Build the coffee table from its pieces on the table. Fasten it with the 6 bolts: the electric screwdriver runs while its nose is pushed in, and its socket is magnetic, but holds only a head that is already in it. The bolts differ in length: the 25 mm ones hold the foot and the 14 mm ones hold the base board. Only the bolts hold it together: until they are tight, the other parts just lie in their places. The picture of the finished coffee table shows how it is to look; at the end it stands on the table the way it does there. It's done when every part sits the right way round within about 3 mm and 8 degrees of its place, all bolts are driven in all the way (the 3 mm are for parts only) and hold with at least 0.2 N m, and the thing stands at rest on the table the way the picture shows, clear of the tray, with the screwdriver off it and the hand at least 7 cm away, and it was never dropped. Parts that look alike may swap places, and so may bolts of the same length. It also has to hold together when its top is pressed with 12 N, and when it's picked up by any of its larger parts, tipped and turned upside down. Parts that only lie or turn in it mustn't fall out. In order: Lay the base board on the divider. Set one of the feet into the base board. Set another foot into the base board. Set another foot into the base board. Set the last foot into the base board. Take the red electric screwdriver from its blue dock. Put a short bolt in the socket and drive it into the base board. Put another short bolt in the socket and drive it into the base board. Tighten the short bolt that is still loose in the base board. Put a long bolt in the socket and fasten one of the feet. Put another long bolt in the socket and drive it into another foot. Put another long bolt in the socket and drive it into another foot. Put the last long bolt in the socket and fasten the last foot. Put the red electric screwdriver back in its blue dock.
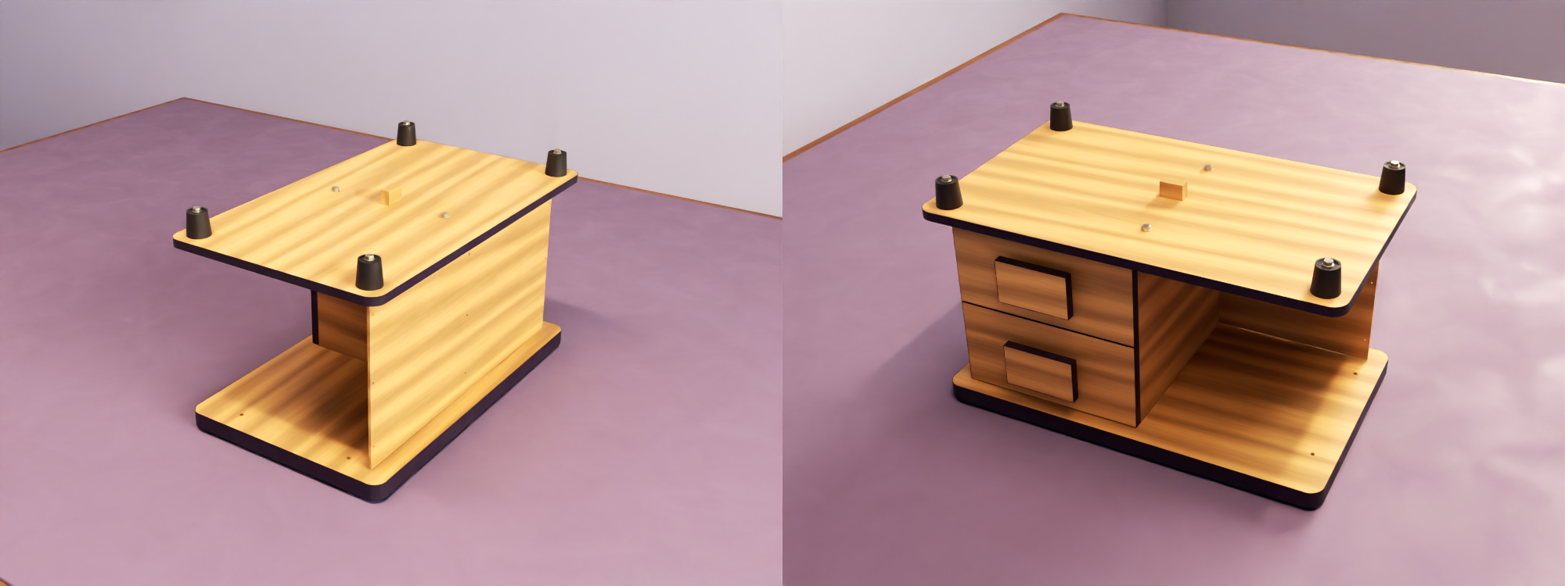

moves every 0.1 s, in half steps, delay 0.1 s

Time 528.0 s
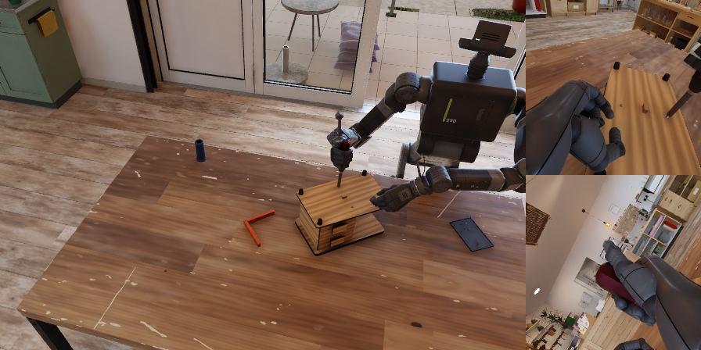C543 R580740527556470423418490444000t567596577i521534581m505528568r489527564l473538572e607800633 L600776515447567552571501571006t517468606i518438608m506456574r490459565l479461559e721749514

hold
hold
hold
hold
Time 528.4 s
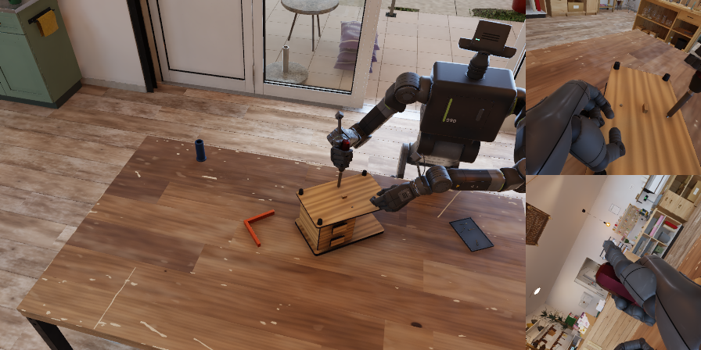C543 R580740527556470423418490444000t567596577i521534581m505528568r489527564l473538572e607800633 L600776515447567552571501571006t517468606i518438608m506456574r490459565l479461559e721749514

hold
hold
hold
hold
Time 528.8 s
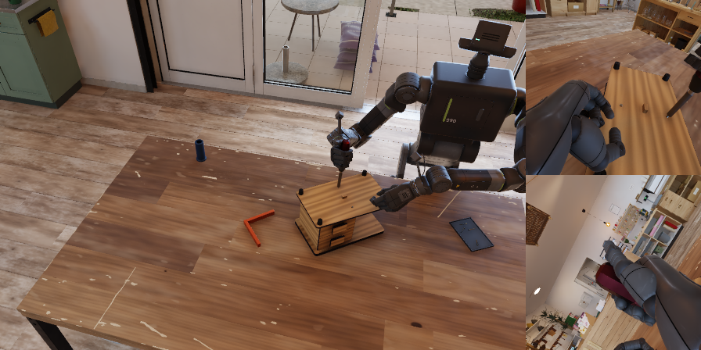C543 R579740527556470423418490444000t567596577i521534581m505528568r489527564l473538572e607800633 L600776515447567552571501571006t517468606i518438608m506456574r490459565l479461559e721749514

hold
hold
hold
hold
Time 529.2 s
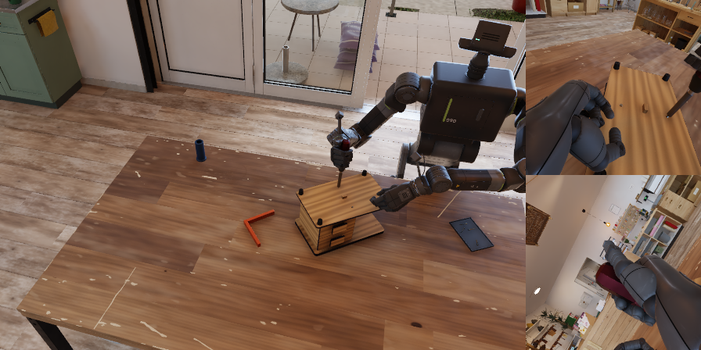C543 R579740527556469423418490444000t567596577i521534581m505528568r489527564l473538572e607800633 L600776515447567552571501571006t517468606i518438608m506456574r490459565l479461559e721749514

hold
hold
hold
hold
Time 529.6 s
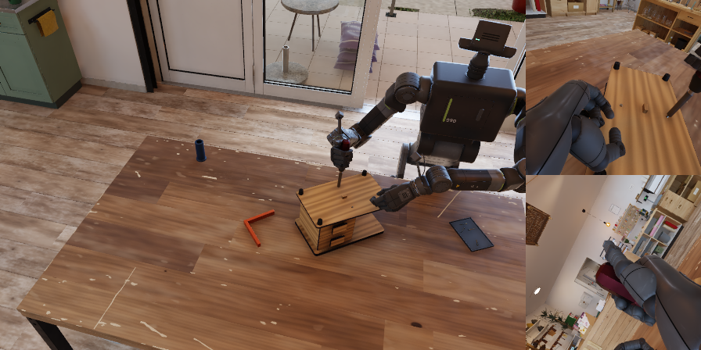C543 R580740527556469423418490444000t567596577i521534581m505528568r489527564l473538572e607800633 L600776515447567552571501571006t517468606i518438608m506456574r490459565l479461559e721749514

hold
hold
hold
hold
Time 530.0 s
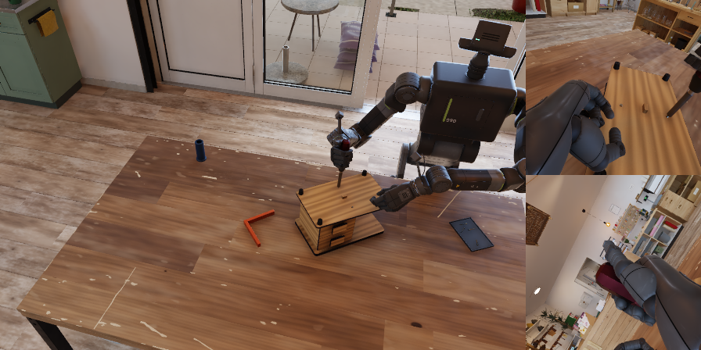C543 R580740527556469423418490444000t567596577i521534581m505528568r489527564l473538572e607800633 L600776515447567552571501571006t517468606i518438608m506456574r490459565l479461559e721749514

hold
hold
hold
hold
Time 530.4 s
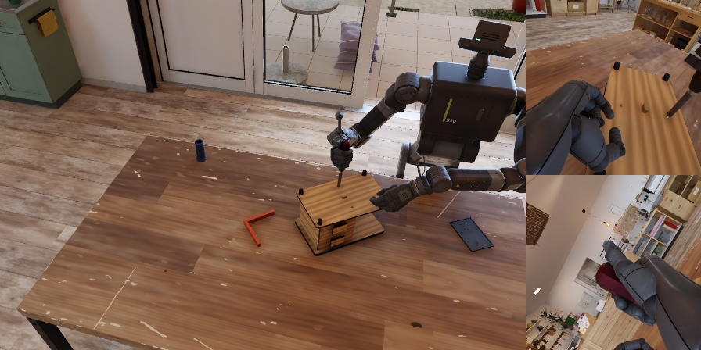C543 R579740527556470423418490444000t567596577i521534581m505528568r489527564l473538572e607800633 L600776515447567552571501571006t517468606i518438608m506456574r490459565l479461559e721749514

hold
hold
hold
hold
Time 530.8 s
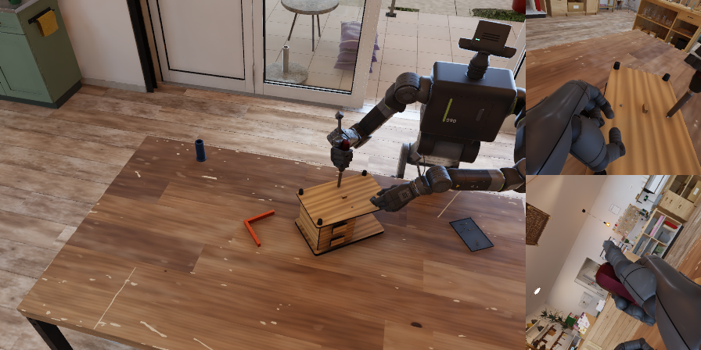C543 R580740527556469423418490444000t567596577i521534581m505528568r489527564l473538572e607800633 L600776515447567552571501571006t517468606i518438608m506456574r490459565l479461559e721749514

hold
hold
hold
hold
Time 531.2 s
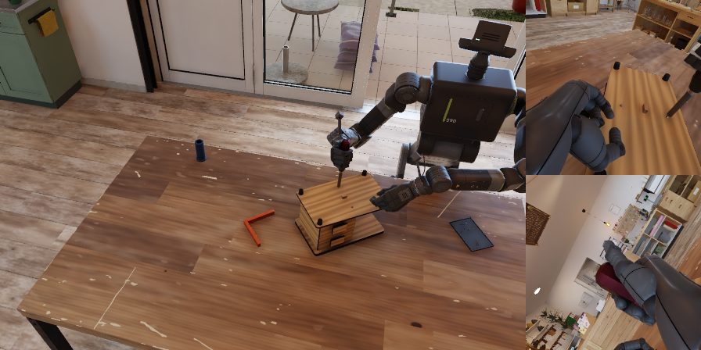C543 R580740527556469423418490444000t567596577i521534581m505528568r489527564l473538572e607800633 L600776515447567552571501571006t517468606i518438608m506456574r490459565l479461559e721749514

hold
hold
hold
hold
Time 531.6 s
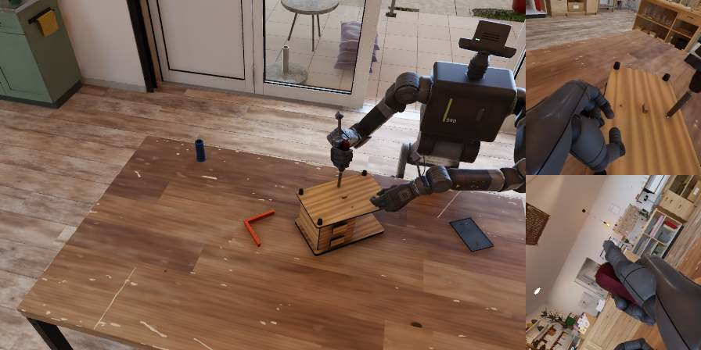C543 R579740527556469423418490444000t567596577i521534581m505528568r489527564l473538572e607800633 L600776515447567552571501571006t517468606i518438608m506456574r490459565l479461559e721749514

hold
hold
hold
hold
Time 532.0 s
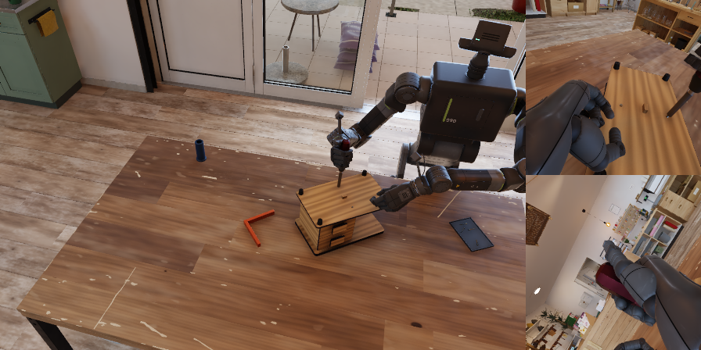C543 R580740527556469423418490444000t567596577i521534581m505528568r489527564l473538572e607800633 L600776515447567552571501571006t517468606i518438608m506456574r490459565l479461559e721749514

hold
hold
hold
hold
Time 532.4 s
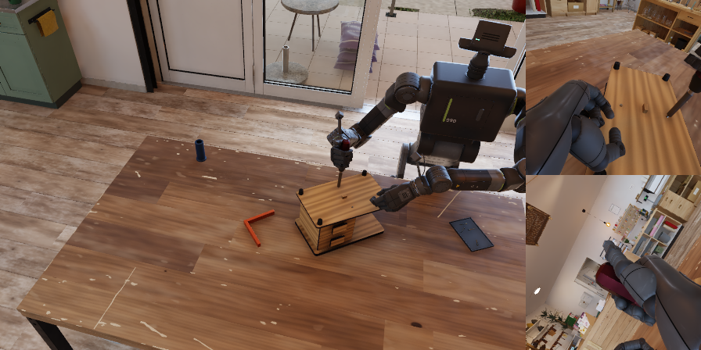C543 R579740527556469423418490444000t567596577i521534581m505528568r489527564l473538572e607800633 L600776515447567552571501571006t517468606i518438608m506456574r490459565l479461559e721749514

hold
hold
hold
hold
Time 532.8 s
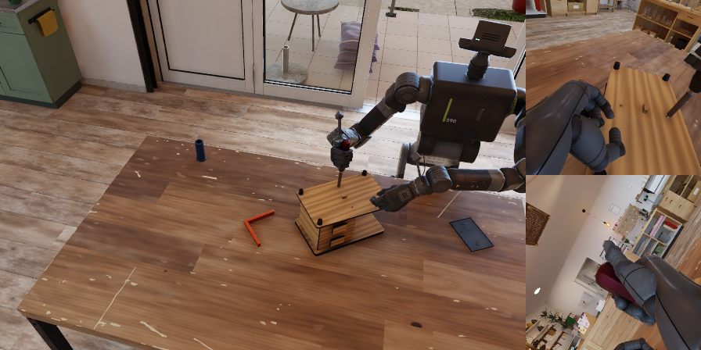C543 R579740527556469423418490444000t567596577i521534581m505528568r489527564l473538572e607800633 L600776515447567552571501571006t517468606i518438608m506456574r490459565l479461559e721749514

hold
hold
R498506500
hold
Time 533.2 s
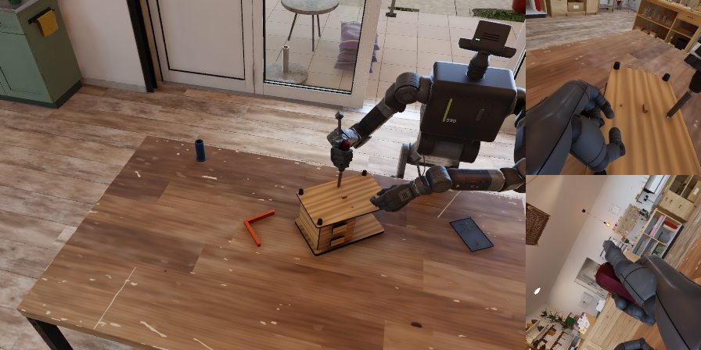C543 R579740527556469423418490444000t567596577i521534581m505528568r489527564l473538572e607800633 L600776515447567552571501571006t517468606i518438608m506456574r490459565l479461559e721749514

R500506502
hold
R501506504
hold
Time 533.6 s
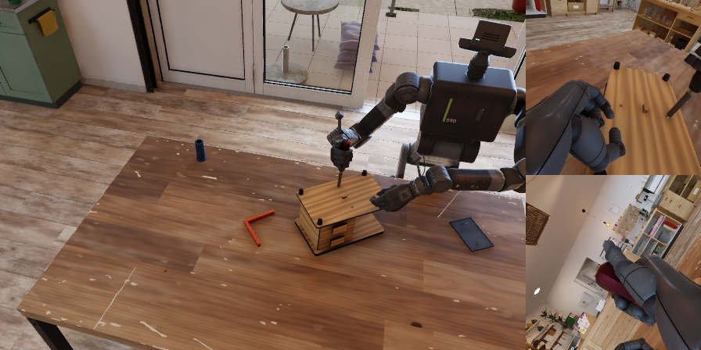C543 R579740527556469423418490444000t567596577i521534581m505528568r489527564l473538572e607800633 L600776515447567552571501571006t517468606i518438608m506456574r490459565l479461559e721749514

R498508502
hold
R498506502
hold
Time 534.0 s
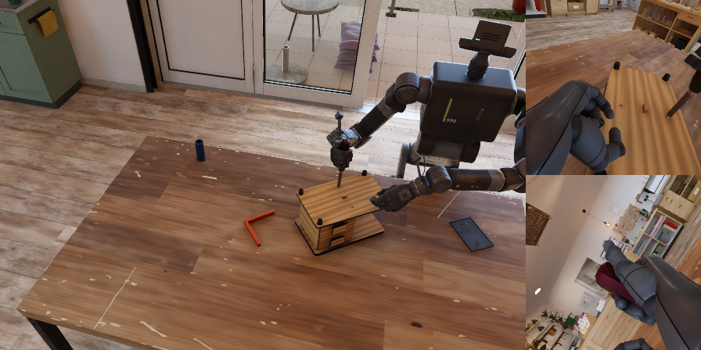C543 R579740527556469423418490444000t567596577i521534581m505528568r489527564l473538572e607800633 L600776515447567552571501571006t517468606i518438608m506456574r490459565l479461559e721749514

R498506500
hold
R498506500
hold
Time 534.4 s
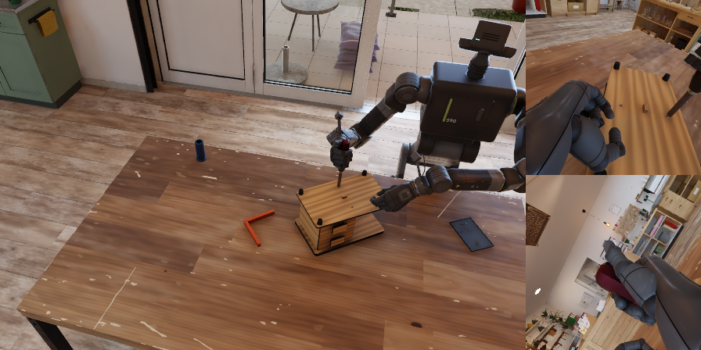C543 R579740527556469423418490444000t567596577i521534581m505528568r489527564l473538572e607800633 L600776515447567552571501571006t517468606i518438608m506456574r490459565l479461559e721749514

hold
R500506500
hold
R502506500
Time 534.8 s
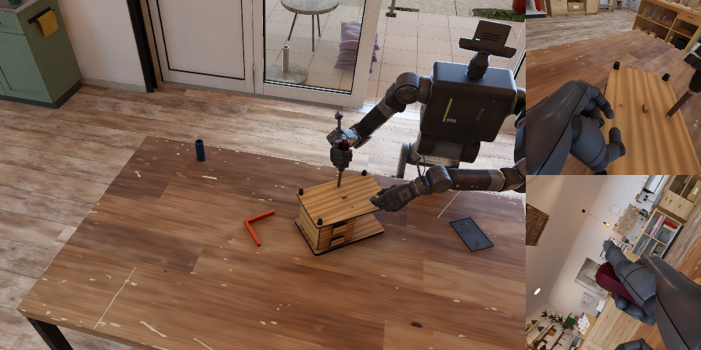C543 R579740527556469423418490444000t567596577i521534581m505528568r489527564l473538572e607800633 L600776515447567552571501571006t517468606i518438608m506456574r490459565l479461559e721749514

hold
hold
R502506502
hold
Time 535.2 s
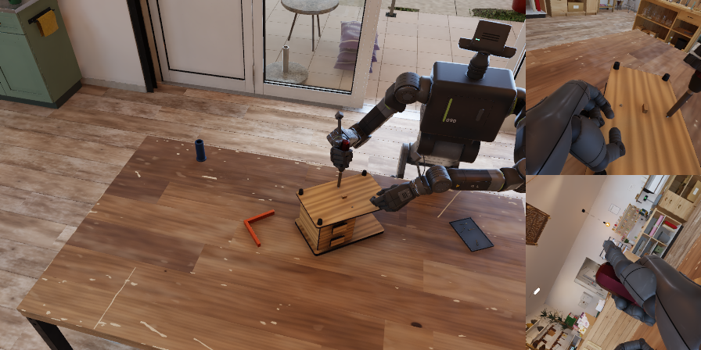C543 R579740527556470423418490444000t567596577i521534581m505528568r489527564l473538572e607799633 L600776515447567552571501571006t517468606i518438608m506456574r490459565l479461559e721749514

hold
R500506502
R501506504
hold
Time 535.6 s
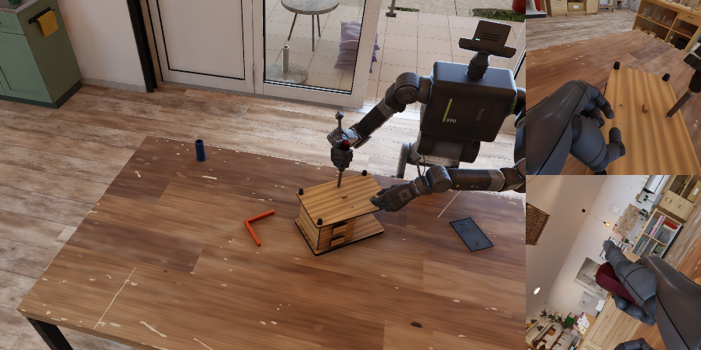C543 R580740527556470423418490444000t567596577i521534581m505528568r489527564l473538572e607800634 L600776515447567552571501571006t517468606i518438608m506456574r490459565l479461559e721749514

R499506504
hold
R498508502
hold
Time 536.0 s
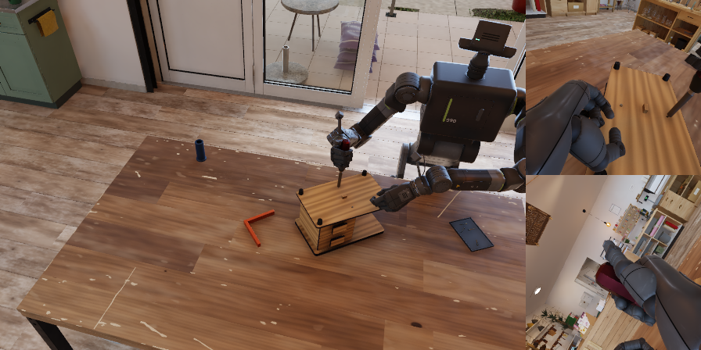C543 R579740527556469423418490444000t567596577i521534581m505528568r489527564l473538572e607800633 L600776515447567552571501571006t517468606i518438608m506456574r490459565l479461559e721749514

R498506500
hold
hold
hold
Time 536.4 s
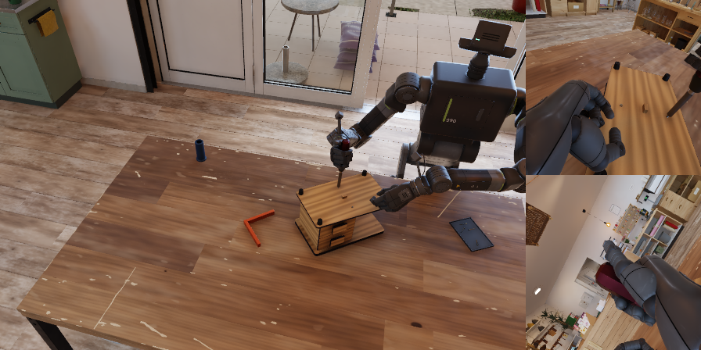C543 R579740527556469423418490444000t567596577i521534581m505528568r489527564l473538572e607800633 L600776515447567552571501571006t517468606i518438608m506456574r490459565l479461559e721749514

hold
hold
hold
hold
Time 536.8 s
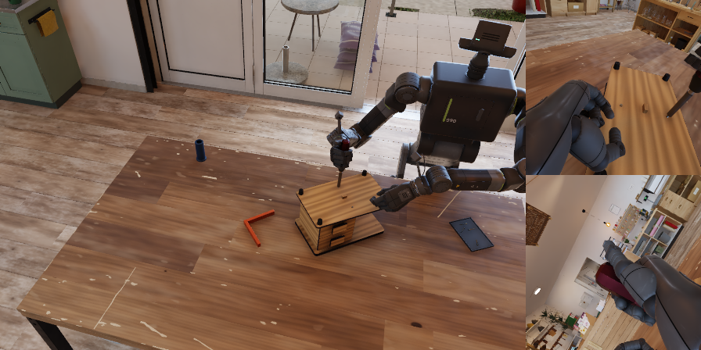C543 R579740527556469423418490444000t567596577i521534581m505528568r489527564l473538572e607800633 L600776515447567552571501571006t517468606i518438608m506456574r490459565l479461559e721749514

hold
hold
hold
hold
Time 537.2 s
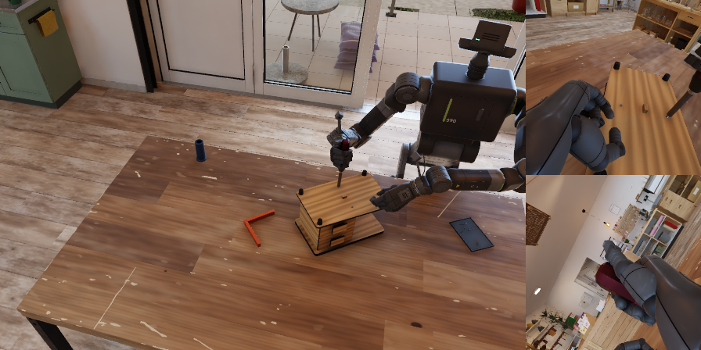C543 R579740527556469423418490444000t567596577i521534581m505528568r489527564l473538572e607800633 L600776515447567552571501571006t517468606i518438608m506456574r490459565l479461559e721749514

hold
hold
hold
hold
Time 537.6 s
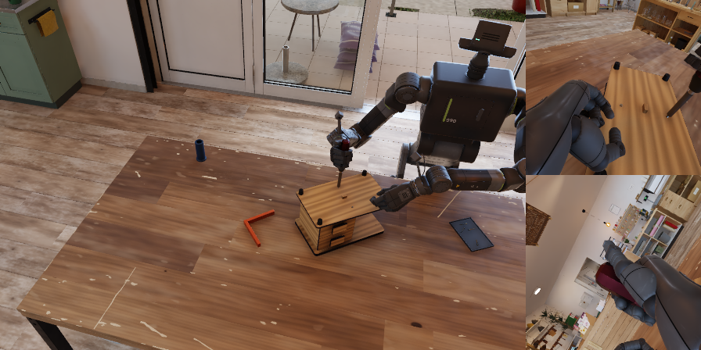C543 R579740527556469423418490444000t567596577i521534581m505528568r489527564l473538572e607800633 L600776515447567552571501571006t517468606i518438608m506456574r490459565l479461559e721749514

hold
hold
hold
hold
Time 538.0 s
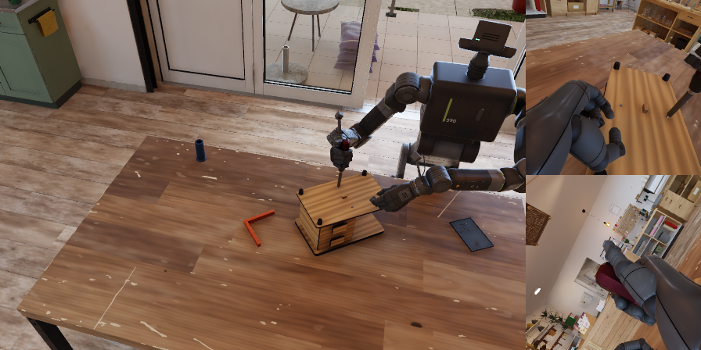C543 R579740527556469423418490444000t567596577i521534581m505528568r489527564l473538572e607800633 L600776515447567552571501571006t517468606i518438608m506456574r490459565l479461559e721749514

hold
hold
hold
hold
